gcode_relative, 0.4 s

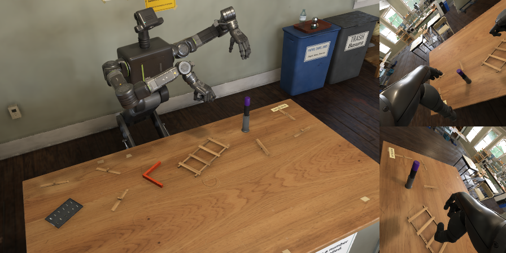R 464 88 1053, -1 0 -100, 78 63 -1, 23, tips 16 20 106, 17 72 107, 6 43 74, -10 40 66, -21 39 60. L 343 408 1189, 0 0 -100, -100 0 0, 96, tips 15 12 123, 21 -106 124, 4 -106 125, -13 -107 122, -28 -104 102. Base. Camera 1680 -773 2001, -68 43 -59, 56 83 -5

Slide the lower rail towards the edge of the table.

T1 G91 G1 X15.0 Y1.4 Z-58.4 A0.2 B0.2 C15.6 S18.2
T1 M100 (thumb) 0.1 0.1 0.7
T1 M100 (index) -0.4 1.9 1.5
T1 M100 (middle) 0.0 0.1 0.8
T1 M100 (ring) 0.1 -0.2 1.0
T1 M100 (little) -0.8 -0.1 0.1
T2 G91 G1 X0.4 Y0.0 Z-0.1
